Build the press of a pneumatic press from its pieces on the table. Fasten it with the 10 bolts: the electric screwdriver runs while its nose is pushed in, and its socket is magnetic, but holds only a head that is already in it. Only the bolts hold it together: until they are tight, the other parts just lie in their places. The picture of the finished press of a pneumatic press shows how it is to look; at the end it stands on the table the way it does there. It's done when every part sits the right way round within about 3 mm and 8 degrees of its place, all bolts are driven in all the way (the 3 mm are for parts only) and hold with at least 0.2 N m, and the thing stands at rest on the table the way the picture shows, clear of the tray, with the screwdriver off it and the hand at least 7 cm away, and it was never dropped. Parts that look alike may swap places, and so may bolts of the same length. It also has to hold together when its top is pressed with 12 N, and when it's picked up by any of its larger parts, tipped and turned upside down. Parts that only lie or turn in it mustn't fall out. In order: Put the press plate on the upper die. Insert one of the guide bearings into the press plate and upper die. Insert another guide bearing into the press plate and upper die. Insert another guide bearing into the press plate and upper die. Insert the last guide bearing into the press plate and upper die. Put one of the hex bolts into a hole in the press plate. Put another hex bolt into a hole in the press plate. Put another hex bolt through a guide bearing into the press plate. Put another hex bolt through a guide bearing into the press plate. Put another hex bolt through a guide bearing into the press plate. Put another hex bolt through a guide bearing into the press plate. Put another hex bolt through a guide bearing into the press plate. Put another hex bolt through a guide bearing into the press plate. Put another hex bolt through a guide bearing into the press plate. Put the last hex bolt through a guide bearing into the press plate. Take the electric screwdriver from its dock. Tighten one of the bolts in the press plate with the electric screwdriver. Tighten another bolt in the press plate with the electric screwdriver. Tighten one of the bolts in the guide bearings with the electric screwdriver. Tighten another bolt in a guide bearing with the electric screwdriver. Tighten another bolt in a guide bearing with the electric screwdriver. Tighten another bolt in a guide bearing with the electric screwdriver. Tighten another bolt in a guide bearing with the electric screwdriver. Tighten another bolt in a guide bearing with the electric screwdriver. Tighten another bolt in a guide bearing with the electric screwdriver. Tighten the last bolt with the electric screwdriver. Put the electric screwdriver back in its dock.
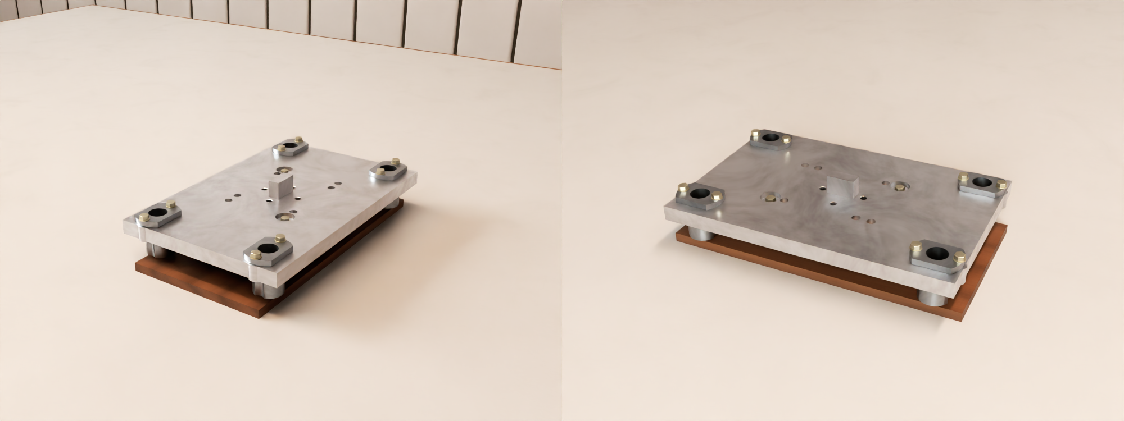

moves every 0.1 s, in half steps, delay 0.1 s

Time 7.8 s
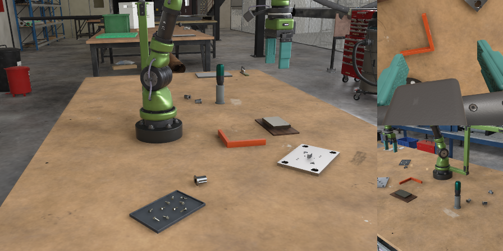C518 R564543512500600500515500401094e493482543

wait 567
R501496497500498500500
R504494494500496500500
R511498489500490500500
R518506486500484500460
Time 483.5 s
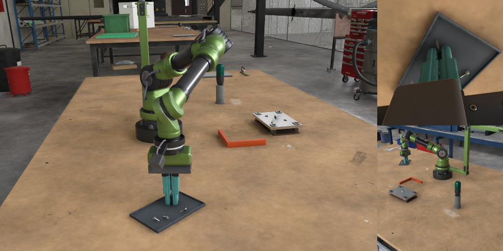C518 R488608433500600500600500495006e518523500

R519472499493502492500
R535470497487500490500
R556470495484500487500
R578472497482498486500
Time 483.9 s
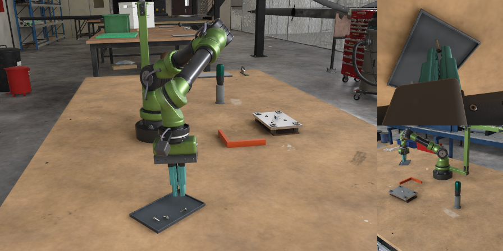C518 R495603433506600493600494495006e519519503

R594476498480496487500
R600478502480496488500
R598478509480496488500
R601482521480494488500e531488563
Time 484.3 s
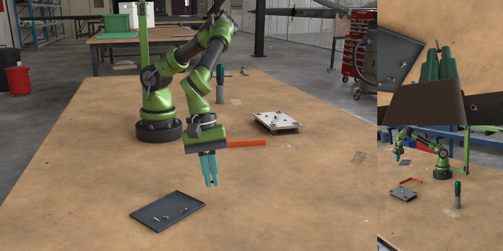C518 R515597433516596478599483499006e524514514

R603486528481492490500
R600488531484492491500
R597490533484492491500
R594492538484494491500
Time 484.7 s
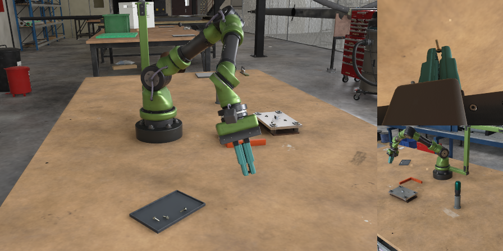C518 R534594439524592468597477506006e530511528

R595492544484492493500
R593492550484492493500
R587492556486492492500e515504571
R580494561487492494500
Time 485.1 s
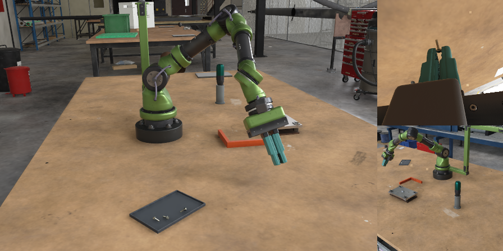C518 R557592450532585458595472515006e534511542

R573496566485492495500
R571496571485490495500
R568494574486490497500
R563496578486490497500
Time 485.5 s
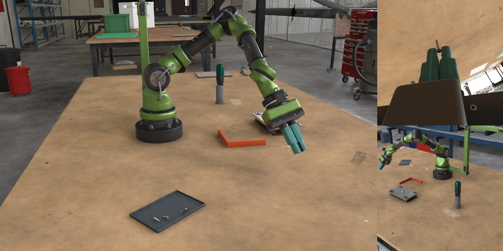C518 R573591465538579451592471525006e535512559

R558498582485492495500
R551496585485492495500e485514581
R544496586486490497500
R540496585484490498500
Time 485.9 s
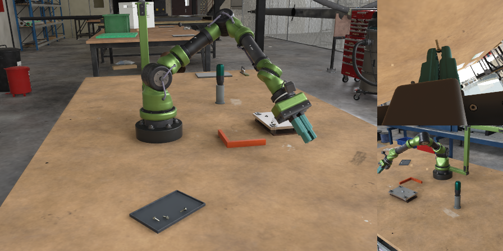C518 R585590483543571445590472534006e532514576

R535496589484490498500
R528496594486490497500e464520579
R522496594484490498500
R516496595483490496500
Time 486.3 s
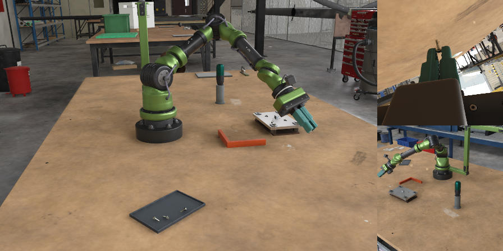C518 R592589503549564441586474544006e525517593

R509498595483488496500
R506500597484488498500
R505502599484490498500
R496504600483490496500
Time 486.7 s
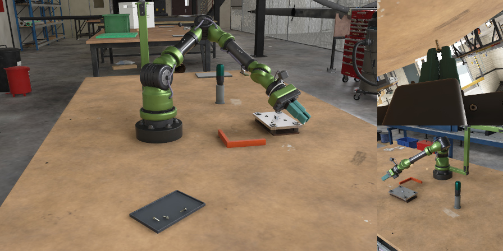C518 R594589525556554438581478554006e514519606

R486504596483488496500
R479502588483488496500e448494527
R474500586483490496500e457474506
R470500583483488494500e463474499
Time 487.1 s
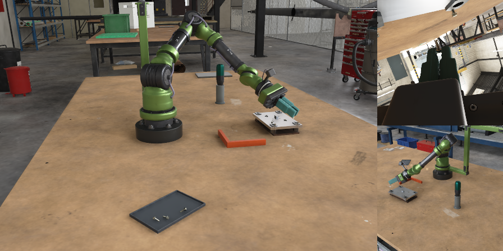C518 R590589545563544436576483563006e502515611

R468502582481488495500e468482500
R464504583481488495500e476484499
R459506581482488492500e483488496
R458508574482488492500e490492497
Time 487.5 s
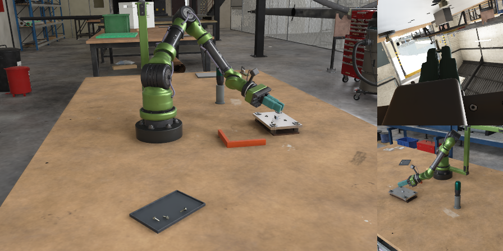C518 R582590564571532437569490572006e495510611

R459508566483490494500e494500502
R461506554485490495500e495504504
R466506544487492494500e498506505
R472508533490494495500e502508506
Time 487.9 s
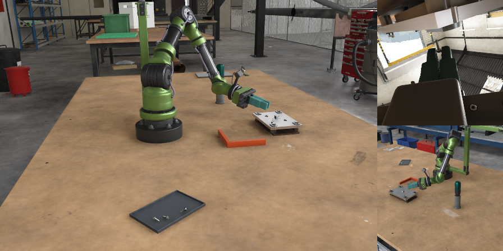C518 R573592577577521440562496578006e493510611

R478510521490494497500e505510507
R484510515493496498500
R491510510496498500500e508510503
R497510508
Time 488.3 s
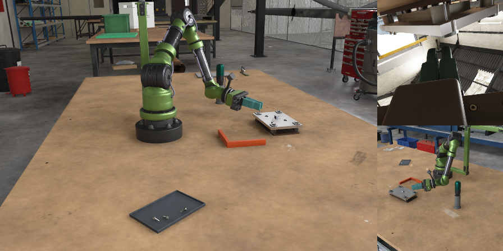C518 R569594582580516442559500581006e493512612

R499506503498500501500e514502497
R500502500
hold
hold
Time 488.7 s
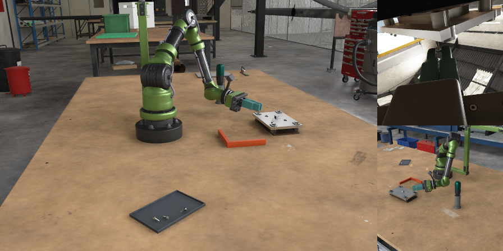C518 R568595583580515441559501581006e496512612

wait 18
R500502500
R501504502e509500496
R501504502
R500502500e514498492
R500502500
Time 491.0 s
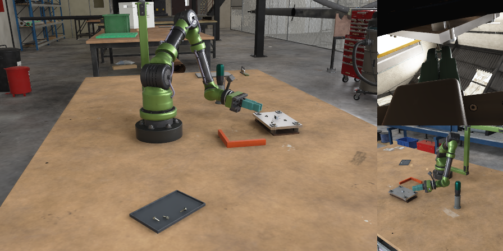C518 R568595583580515442559501581006e497513612

Re512498493
R498500501
Re512496491
R500500500
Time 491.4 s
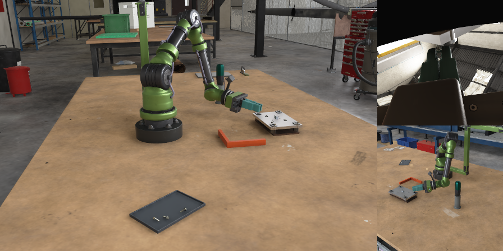C518 R568595583580515441559501581006e499512610

R501500497e513498490
hold
R501500497e513498490
R502502499
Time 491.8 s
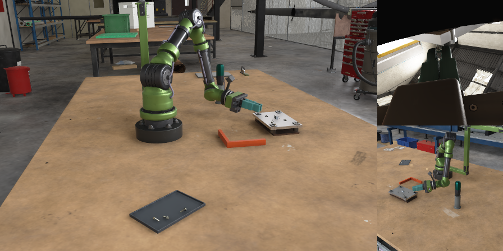C518 R568595583580515441559500581006e502512608

R502504499
hold
R500498500
hold
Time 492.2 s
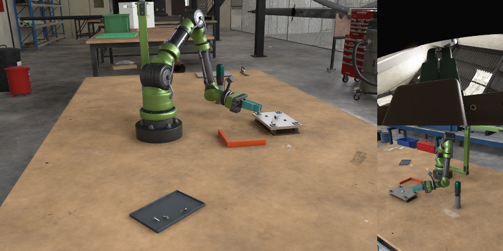C518 R569596583580515442559501581006e503512608

hold
hold
hold
hold
